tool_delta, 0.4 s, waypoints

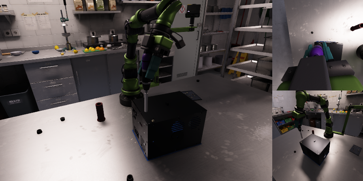R 28 165 492, -36 91 -23, -51 2 86, 35. Camera 524, -1 42 91, 100 3 0

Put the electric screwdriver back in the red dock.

R530654525482500541465
